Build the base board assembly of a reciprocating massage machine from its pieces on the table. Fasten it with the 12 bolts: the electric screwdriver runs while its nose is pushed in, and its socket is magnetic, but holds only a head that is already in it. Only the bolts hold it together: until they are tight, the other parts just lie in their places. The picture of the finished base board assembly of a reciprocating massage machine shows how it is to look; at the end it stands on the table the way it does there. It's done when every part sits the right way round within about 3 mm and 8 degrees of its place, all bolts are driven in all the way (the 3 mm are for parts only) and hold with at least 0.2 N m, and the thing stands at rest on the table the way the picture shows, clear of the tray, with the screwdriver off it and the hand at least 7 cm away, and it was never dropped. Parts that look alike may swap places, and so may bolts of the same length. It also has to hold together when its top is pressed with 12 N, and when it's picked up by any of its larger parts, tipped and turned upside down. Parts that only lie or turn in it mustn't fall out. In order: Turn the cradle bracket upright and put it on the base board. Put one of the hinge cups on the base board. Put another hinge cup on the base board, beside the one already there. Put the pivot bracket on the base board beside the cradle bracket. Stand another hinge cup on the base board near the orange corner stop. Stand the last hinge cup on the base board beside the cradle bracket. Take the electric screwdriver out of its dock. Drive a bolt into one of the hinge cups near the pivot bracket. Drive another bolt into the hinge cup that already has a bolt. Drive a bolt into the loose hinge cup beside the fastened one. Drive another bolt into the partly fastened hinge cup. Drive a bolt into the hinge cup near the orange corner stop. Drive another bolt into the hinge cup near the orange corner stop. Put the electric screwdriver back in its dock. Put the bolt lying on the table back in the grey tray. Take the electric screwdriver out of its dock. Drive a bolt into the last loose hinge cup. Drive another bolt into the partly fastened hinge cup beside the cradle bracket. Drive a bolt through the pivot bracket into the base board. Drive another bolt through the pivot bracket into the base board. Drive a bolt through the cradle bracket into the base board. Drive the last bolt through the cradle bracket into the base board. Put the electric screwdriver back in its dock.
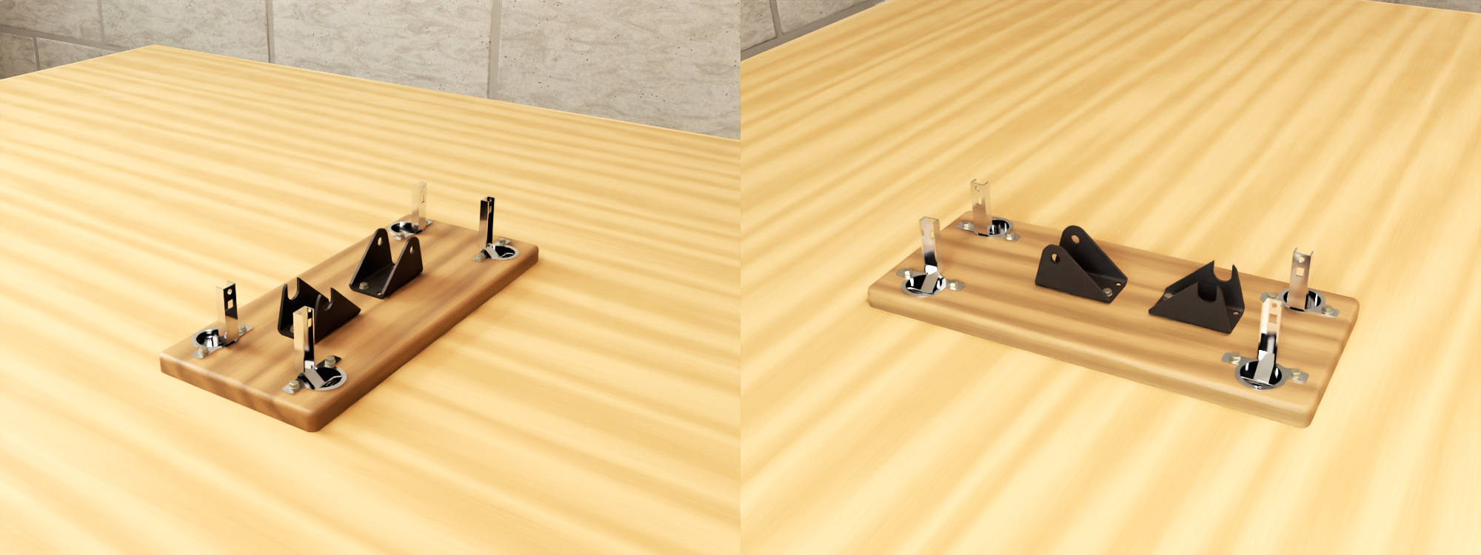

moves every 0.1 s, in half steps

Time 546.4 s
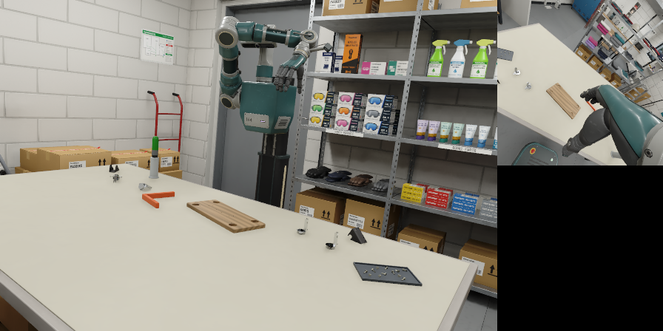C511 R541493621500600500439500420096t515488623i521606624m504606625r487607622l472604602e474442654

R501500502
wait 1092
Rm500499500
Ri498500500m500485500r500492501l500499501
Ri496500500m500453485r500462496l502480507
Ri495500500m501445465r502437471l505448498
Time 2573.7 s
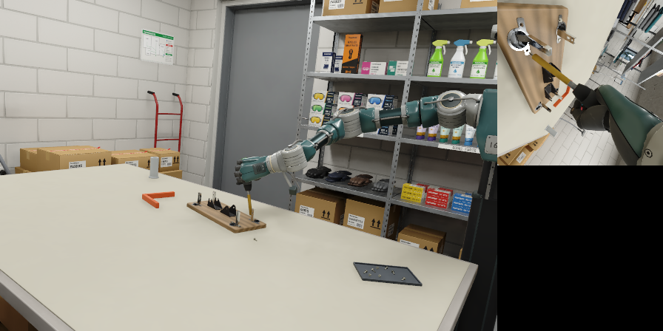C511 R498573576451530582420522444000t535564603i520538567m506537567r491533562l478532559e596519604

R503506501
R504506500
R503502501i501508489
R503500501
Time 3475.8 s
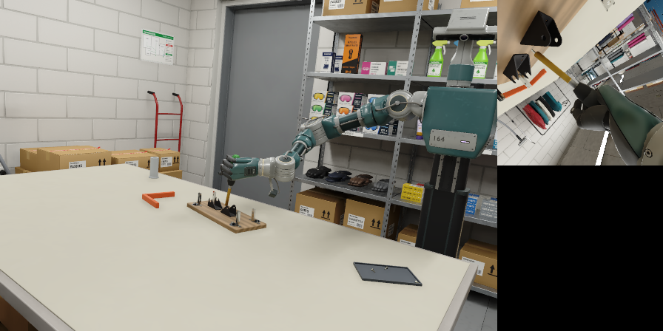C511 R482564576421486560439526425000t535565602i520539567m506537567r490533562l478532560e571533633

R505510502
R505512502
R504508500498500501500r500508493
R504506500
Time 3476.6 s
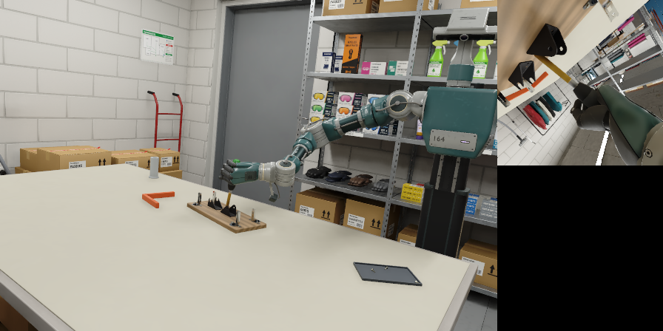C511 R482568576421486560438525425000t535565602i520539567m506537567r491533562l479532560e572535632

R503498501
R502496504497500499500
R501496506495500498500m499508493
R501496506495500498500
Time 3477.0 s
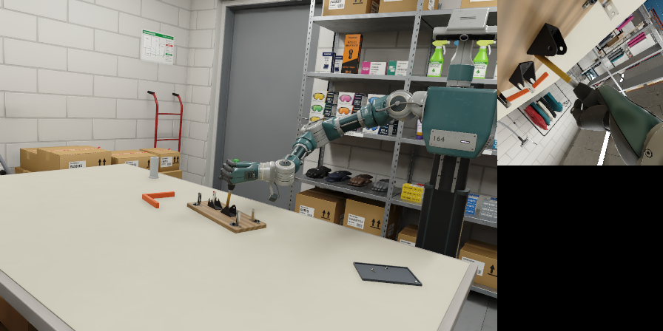C511 R482568577421488560439524425000t535565602i520539567m505537567r491533562l479532560e572535632

R501498506495500498500r498508492
R501498506495500498500i500507490
R501498506495500498500
R501498506495500498500
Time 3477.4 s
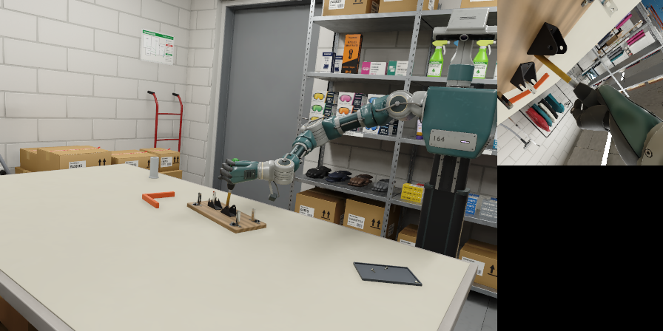C511 R481569578421491561439522424000t535565602i520539566m505537567r490533562l478532560e572533633

R501498506495500498500
R501498506495500498500
R501498506495500498500
R500498504495500498500r499508493
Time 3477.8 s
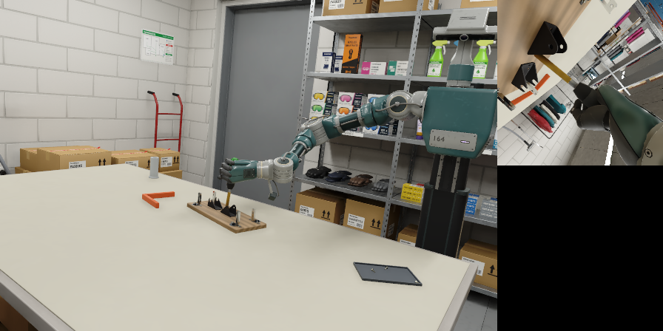C511 R481569580421494561439521423000t535565602i520539566m505537567r490533562l478532560e572532634

R502498504497500497500
R502498506497500497500
R501498506495500498500
R501498506495500498500
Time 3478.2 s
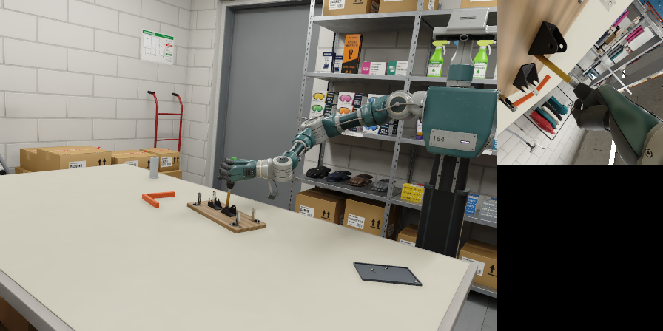C511 R480569580421497561440520423000t535565602i520539566m505537567r490533562l478532560e572531635

R501496506495500498500
R501496506495500498500
R501498506495500498500
R501500506495500498500
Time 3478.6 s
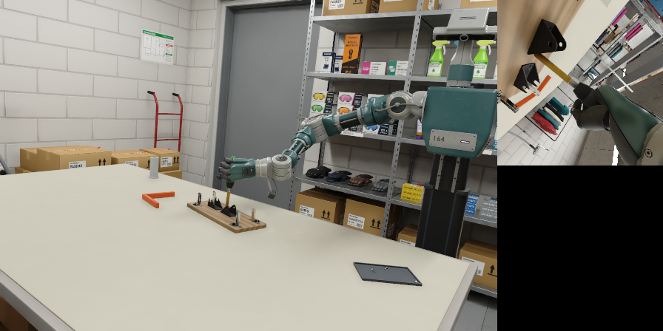C511 R480570582421500561440517422000t535565602i520539566m505537567r490533562l478532560e571530636

R501500506495500498500i501508490
R501498506497500497500m500508494r500508493
R501496506495500498500
R501498506495500498500
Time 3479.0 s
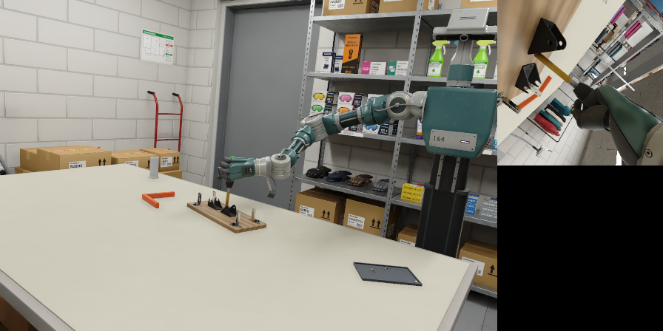C511 R479570583421504561440516421000t535565602i520539566m505537567r491533562l479532560e571528637

R501498506497500497500
R502498506495500498500
R502498506495500498500
R502500504
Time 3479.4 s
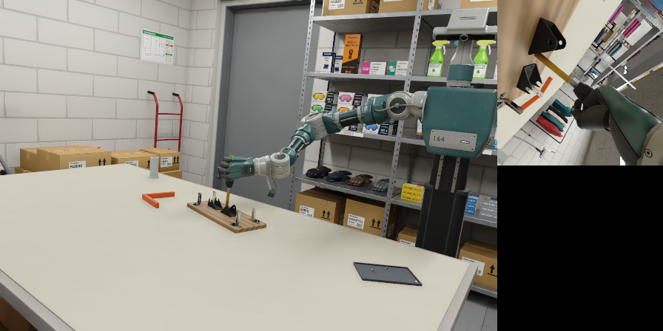C511 R479570584421506561440514421000t535565602i520539566m506537567r491533562l479532560e571527638

R500498504497500499500m500507493r499508492
hold
hold
Rr498508493
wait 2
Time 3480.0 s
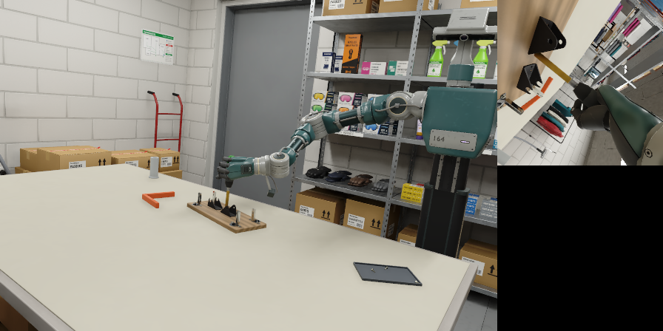C511 R479571585421507561440513421000t535565602i520539566m506537567r490533562l479532560e571526638

Ri500508491
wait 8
Rm499508493
Rr499508492
hold
hold
hold
Ri501507490
hold
Rr500508493
Rm500508494
hold
hold
hold
Rr499508493
hold
hold
hold
Rr498508493
Rm499507493
hold
R504498498
Ri500508491
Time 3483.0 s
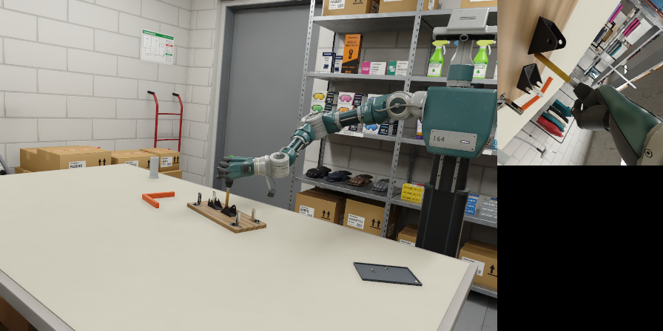C511 R479571585421507561440513421000t535565602i520539566m505537567r490533562l478532560e571527638

hold
R504500500
R504502500r499508492
R504504498
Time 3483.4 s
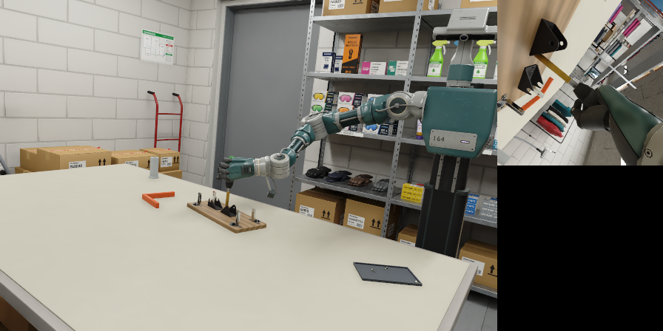C511 R479571584421507561440514421000t535565602i520539567m505537567r490533562l478532560e572527638

R502504499500500500500m500508493
R502506499
R504508500503500501500
R504508500l499507489
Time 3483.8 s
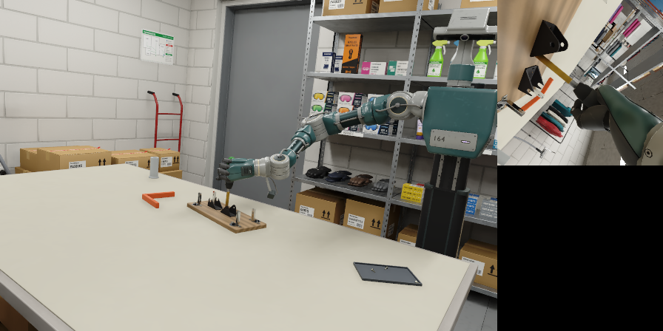C511 R479572584421506561440514421000t535565602i520539567m505537567r490533562l478532560e572528637

R503508501
hold
Rr500508493
hold
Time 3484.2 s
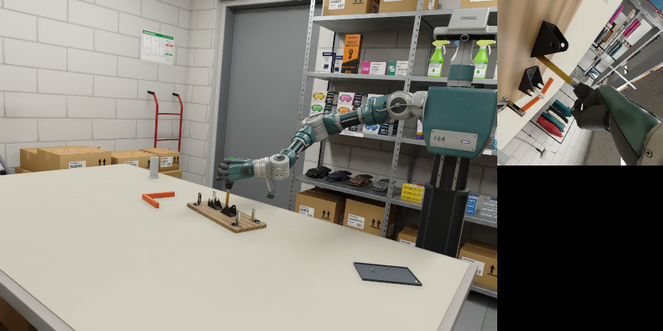C511 R479572584421507561440514421000t535565602i520539567m505537567r491533562l478531560e572529637

hold
R504508500
Rl500508488
hold
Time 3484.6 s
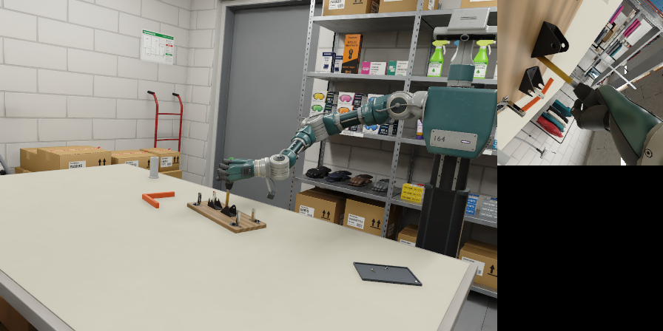C511 R479572584421507561440514421000t535565602i520539567m505537567r491533562l478532560e572529637

Ri501507490
R504508500r499508493
hold
hold
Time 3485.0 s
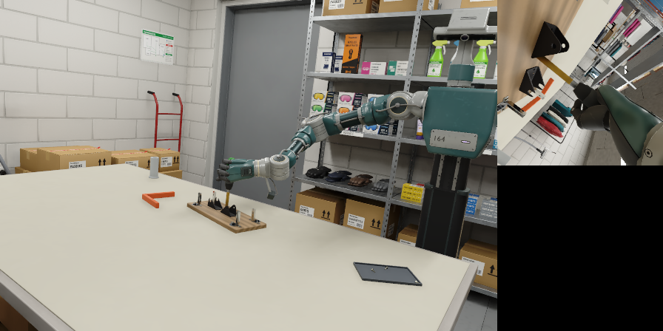C511 R479572584421507561440514421000t535565602i520539566m505537567r491533562l478531560e572529637

hold
R504508500m500508494
hold
Rl500508489
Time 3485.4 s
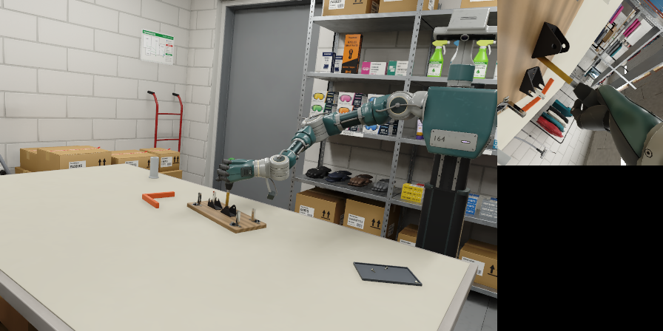C511 R479572584421507561440514421000t535565602i520539566m506537567r491533562l478532560e572529637

hold
R504508500r498508493
hold
R504508500
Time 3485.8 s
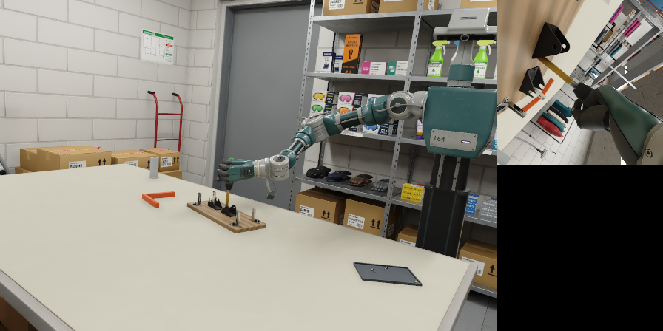C511 R479573584421507561440514421000t535565602i520539566m506537567r490533562l478532560e572529637

hold
R504508500
hold
R504508500i500508491r499508493
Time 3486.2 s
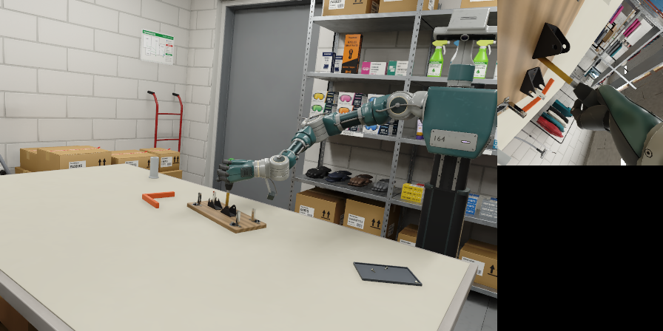C511 R479573584421507561440514421000t535565602i520539566m506537567r490533562l478532560e572529637

hold
Rm500507493
hold
hold
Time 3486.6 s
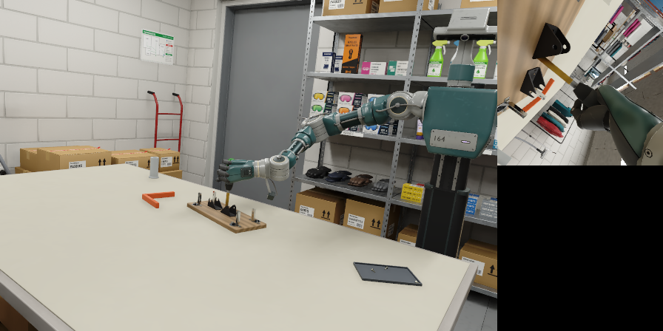C511 R479573584421507561441514421000t535565602i520539567m506537567r490534563l478532560e572529637

Rr500508492
R504506500503500501500
Rl499510488
hold
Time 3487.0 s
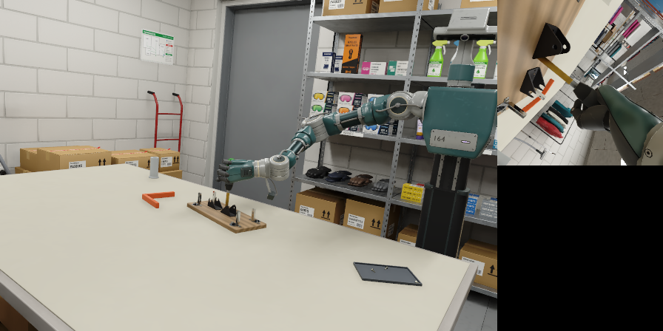C511 R479573584421507560441514421000t535565602i520539567m506537567r491533562l478532560e572529637

Ri501507490
hold
hold
hold
Rr499508493l499509488
hold
hold
hold
hold
hold
hold
hold
Rm499508494
hold
hold
hold
hold
hold
Rr498508493
hold
Rm500507493
hold
hold
hold
Rr500508492
hold
hold
hold
hold
hold
Ri500508491r499508493
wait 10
Ri501508491
hold
Rm500508494
hold
hold
hold
hold
hold
hold
Ri501507490
hold
Rm500507493
hold
hold
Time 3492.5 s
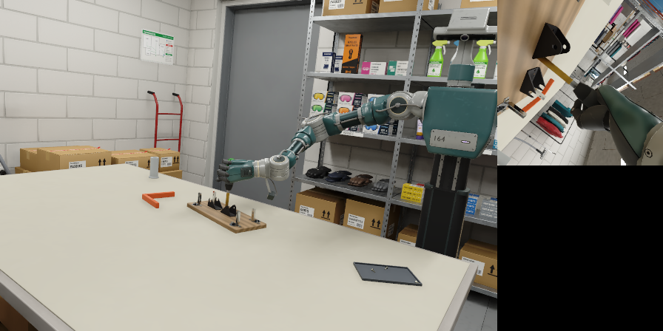C511 R479573584421507560441514421000t535565602i520539566m506537567r491533562l478532560e572529637

hold
Rl500509488
hold
hold
hold
hold
hold
Ri500508491
hold
hold
hold
hold
Rl499509488
hold
Rm499508494r498508493
hold
hold
hold
hold
Rr499508492
hold
Rr500508492
Rm500507493
hold
hold
hold
Ri501507490
hold
Rr499508493
hold
hold
hold
hold
hold
hold
hold
hold
hold
hold
hold
hold
hold
Rm500508494
Ri500508491
hold
hold
hold
hold
hold
hold
hold
hold
hold
Rm500507493
hold
hold
hold
hold
Ri501507490
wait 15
Rm499508494
Ri500508491
hold
hold
hold
hold
hold
hold
hold
Rm500507493
Ri501508491
hold
hold
hold
hold
hold
hold
hold
hold
hold
hold
hold
hold
Ri501507490
hold
Rm500508494
hold
hold
hold
hold
hold
R504506500
R504502500
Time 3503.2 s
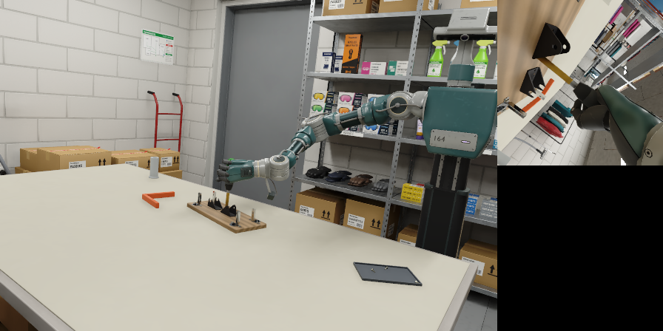C511 R479573584421507560441514421000t535565602i520539566m506537567r491533562l478532560e572529637

R506498498
R508494494508500503500i500508491
R512492482518500507500m500507493
R516490471526500511500
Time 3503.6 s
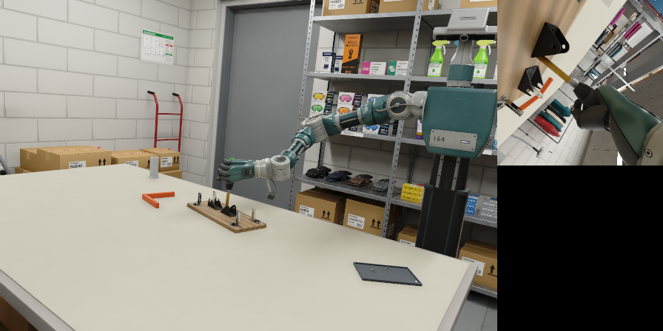C511 R480571582421502561440517422000t535565602i520539567m506537567r491533562l478532560e572530636

R519490464531500513500
R520492461534500514500r498508493
R519492464531500513500
R517490469527500512500
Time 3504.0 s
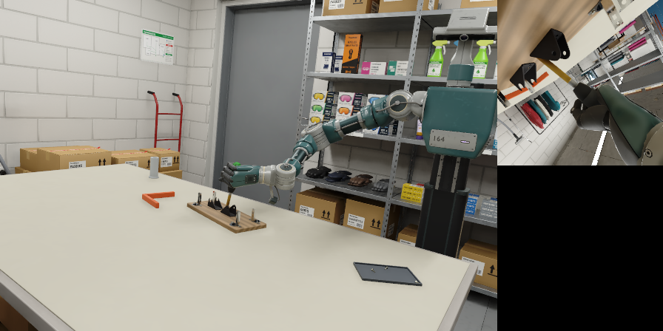C511 R483569574422480559438529427000t535565602i520539567m506537567r490533562l478532560e572538630

R512478477518498507500
R506460489
R503446497501496497500
R500440500500492496500r499508493
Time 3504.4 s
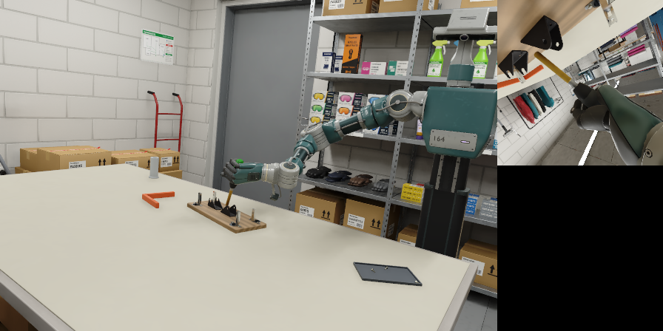C511 R484562571421473555438533428000t535565602i520539567m506537567r490533562l478532560e571536630

R501438497498490494500
R511444491498490494500
R532462473497486493500
R550482459496482491500i501507490e496468510
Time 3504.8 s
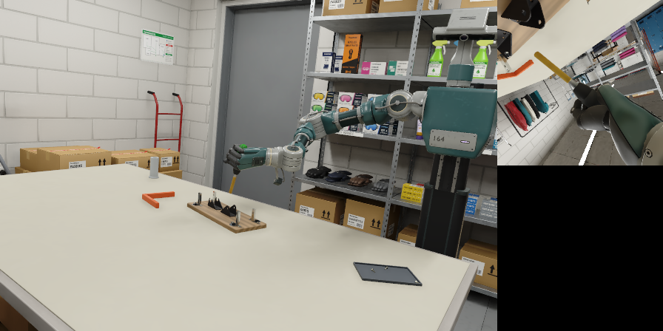C511 R487551568415477548447535423000t535565602i520539567m506537567r490533562l478532560e569526635

R561498450496480491500r500508492
R564504447496478491500
R568510445495478489500
R569508447495480489500
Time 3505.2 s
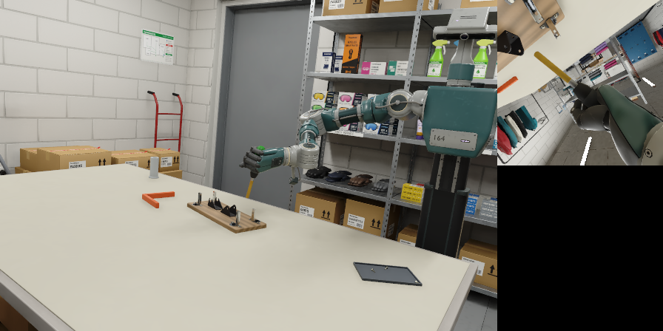C511 R500552556407485534462536415000t535565602i520539566m506537567r491533562l478532560e569524635

R569508447496480491500m499508494
R568506445496478491500r499508493
R567506443496478491500i500508490
R567506443496478491500
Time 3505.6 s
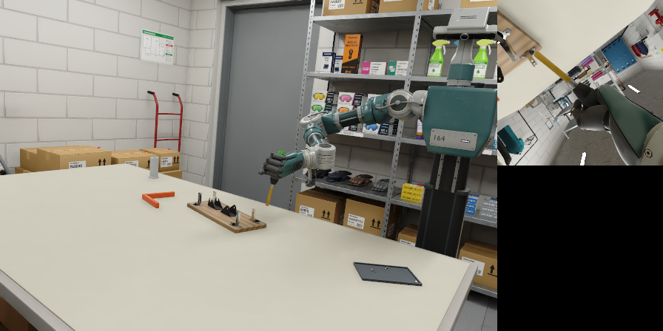C511 R514555543402492519479536409000t535565602i520539566m505537567r491533562l478532560e570529634

R568508445496478491500
R569508447495478493500
R568508445495478493500
R567508443495478493500r498508493
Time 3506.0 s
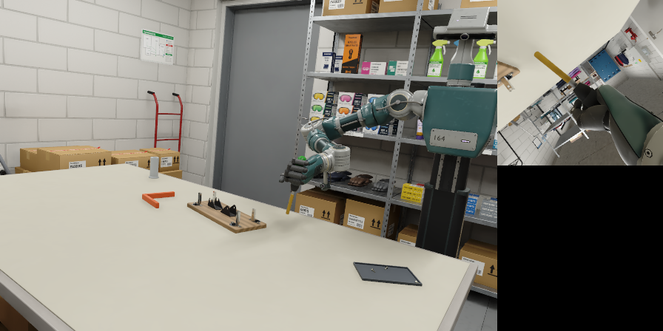C511 R527557532400497505494534406000t535565602i520539566m505537567r491533562l478532560e572535631

R570508444494478492500e502526480
R571506446494478492500
R571506446495478493500
R570508444495478493500m500507493
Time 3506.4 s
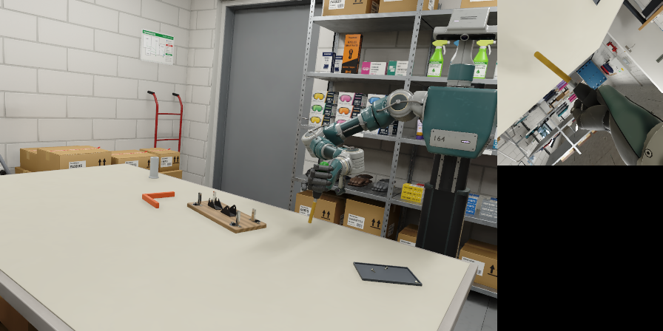C511 R542559519401502489511530405000t535565602i520539566m505537567r490533562l478532560e573543626

R572508444495478493500
R572506444495478493500
R572506445495476493500
R572506445495476493500r499508492
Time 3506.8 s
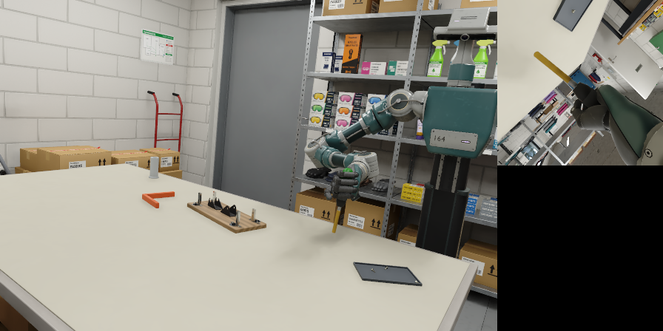C511 R559562504405506471530525408000t535565602i520539566m506537567r490533562l478532559e576551619

R572508445496478495500
R574508445494478496500e510526463
R574508445493476494500
R573508447493476494500
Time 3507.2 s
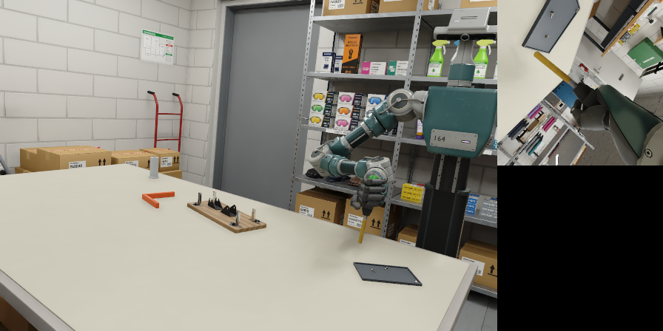C511 R575564491411508455546520413000t535565602i520539566m506537567r490533562l478532559e579558610

R570510449496478495500r500508493
R563512454496478495500
R545524468495480498500
R527530482495482498500
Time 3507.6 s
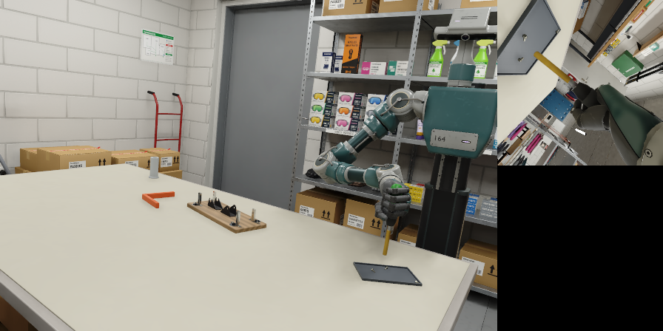C511 R587566482419508442558516420000t535565602i520539566m506537567r491533562l478532559e583563604

R513528495497488497500i501508491
R504518500499492498500
R503508501r499508493
R502502499
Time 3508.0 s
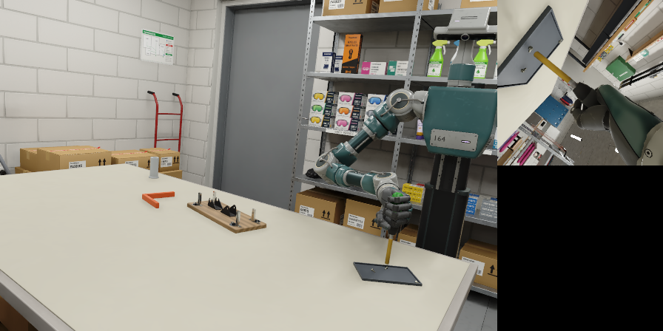C511 R590572480424507436565513425000t535565602i520539567m506537567r491533562l478532559e584563606

hold
hold
Rl499509489
Rr498508492
hold
Ri500508490
hold
hold
Rm499508494
hold
hold
Rr499508493
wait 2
Rl500510489
hold
Rm500507493
Rl500508489
hold
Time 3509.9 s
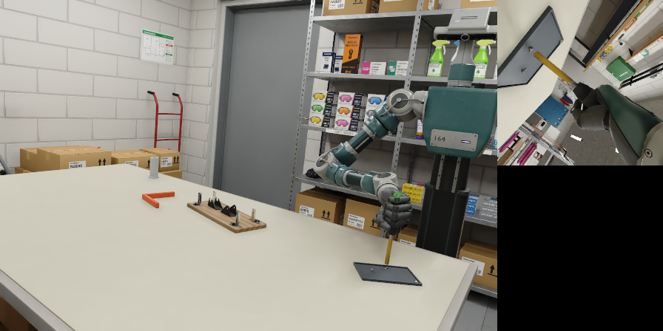C511 R590572480424507436565514425000t535565602i520539567m505537567r491533562l478532560e584563606

Rr500508492
hold
hold
hold
hold
Rl499508489
hold
Rr499508493
hold
hold
Rr498508492
hold
Rl500508489
hold
hold
Ri501507490
hold
hold
Rr499508493
hold
hold
hold
hold
hold
Rr500508492
hold
Ri500508491
hold
hold
hold
Rr499508493
hold
hold
hold
Rr498508492
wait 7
Rr499508493
hold
Ri501507490
hold
hold
hold
Rr500508492
hold
hold
hold
hold
Rm500508494
Rr499508493
hold
hold
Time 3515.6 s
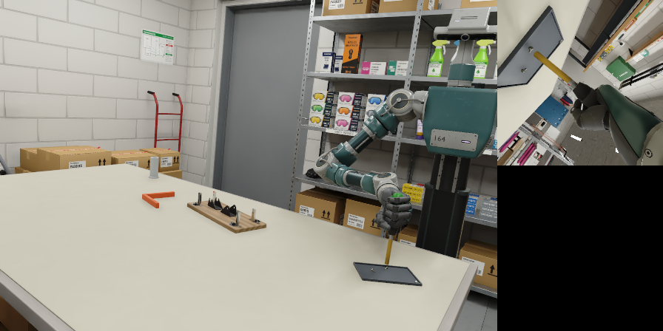C511 R590572480424507436565514425000t535565602i520539567m506537567r490533562l478532560e584563606

Rr498508492
hold
hold
hold
Ri500508491
hold
Rm500507493
hold
hold
hold
Rm499507493r499508493
hold
hold
hold
hold
hold
Rr500508492
hold
hold
hold
hold
hold
Ri501507490
Rr499508492
hold
hold
Rr498508493
Rm500508494
hold
hold
hold
hold
Ri500508490
hold
Rr499508492
hold
Rm500507493
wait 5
Ri500508491
Rr500508493
Rm499508493
hold
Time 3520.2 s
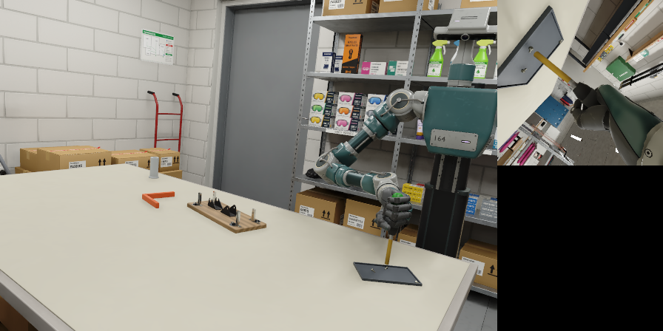C511 R590572480424507436565514425000t535565602i520539567m505537567r491533562l478532560e584563606

hold
hold
Rr499508492
hold
Ri501507490
hold
hold
hold
Rr498508493
hold
hold
hold
hold
hold
Rr499508492
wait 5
Rm500508493
hold
hold
hold
Ri500508491
Rr500508493
R503502501
R504506500502498499500
R504508500
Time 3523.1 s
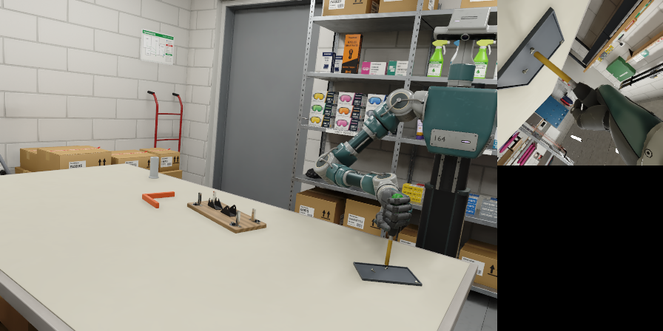C511 R590572480424507436565514425000t535565602i520539567m506537567r491533562l478532560e584563606

R504508500
R504508500r499508492
R503504501
hold
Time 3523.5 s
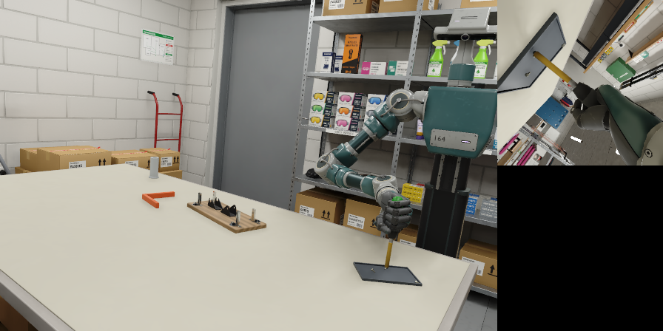C511 R590574480424508435565514426000t535565602i520539567m506537567r491533562l478532560e585564606

hold
hold
Rm500508494r498508492
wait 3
Ri501507490
hold
hold
Rm499507493
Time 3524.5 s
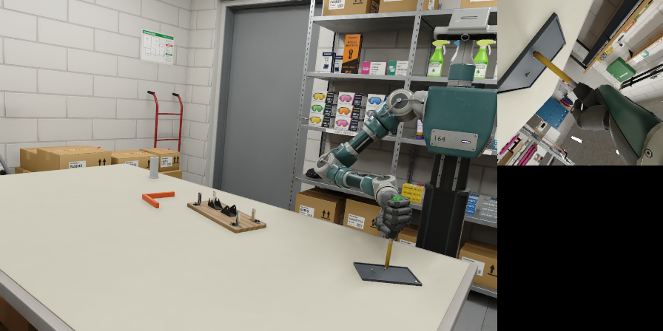C511 R590574480424508435565514425000t535565602i520539567m506537567r490533562l478532560e585564606

hold
Rr499508493
hold
hold
R503500501500502500500
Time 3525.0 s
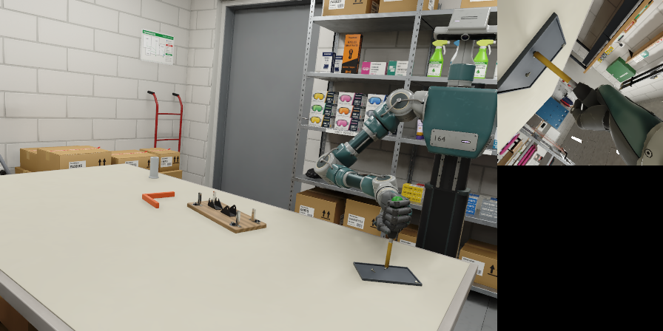C511 R590574480424508435565514425000t535565602i520539567m505537567r490533562l478532560e585564606

R499500503500506500500
R494500507500514500500r500508492
R487502510500524500500
R484502513500532500500
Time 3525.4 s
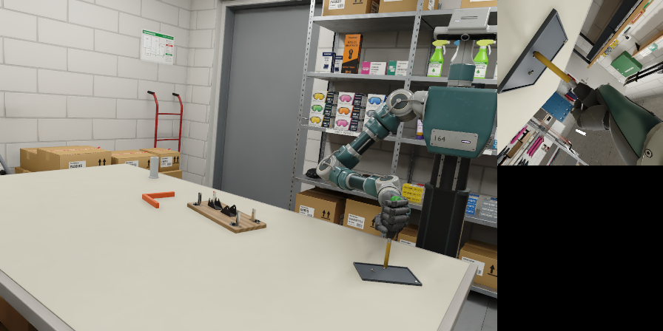C511 R588575482418509443557513419000t535565602i520539566m505537567r491533562l478532560e588567606

R483500516501536502500
R481500517501538502500
R481500517501540502500e544530475
R482502519501542502500m500508493
